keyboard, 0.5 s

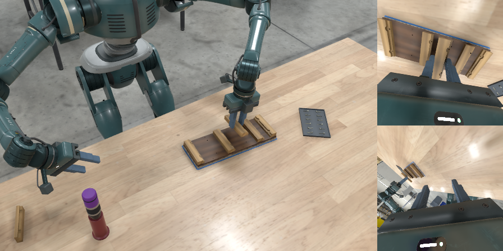R -286 831 690, 61 69 39, -75 66 -2, 56. L 167 868 906, -8 100 -5, 88 10 47, 27. Base. Camera 949, 0 70 72, 100 -1 0

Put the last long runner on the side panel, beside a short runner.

R> a99 f15 s68 k14 q2 j19 L> d10 f36 s2 i2 e1 l3 x26
